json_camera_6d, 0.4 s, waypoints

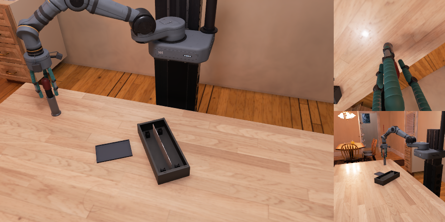R -550 -91 1287, 1 78 63, -96 -16 21, 61. Base. Camera 886, -1 -77 -64
{"arm": {"position": [-0.550, -0.091, 1.287], "rotation": [-0.268, 0.608, -0.747, -0.963, -0.164, 0.213], "gripper": 0.061}, "base": [0.000, 0.000, 0.000]}

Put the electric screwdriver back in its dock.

{"arm": {"position": [-0.551, -0.098, 1.280], "rotation": [-0.268, 0.615, -0.742, -0.963, -0.165, 0.212], "gripper": 0.100}, "base": [0.000, 0.000, 0.000]}
